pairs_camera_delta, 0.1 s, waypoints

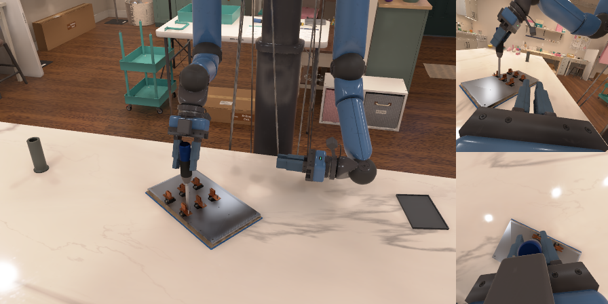R -111 34 1046, -11 99 0, -97 -11 21, 35. L 152 26 1162, -97 -12 20, 23 -51 83, 14. Camera 747, 0 -85 -52

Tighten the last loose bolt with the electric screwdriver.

R: position x=+0 y=+6 z=+3 rotation rx=+0.1 ry=-0.1 rz=-0.3 grip=-35 | L: position x=+0 y=+1 z=+0 rotation rx=-0.2 ry=+0.1 rz=-0.3
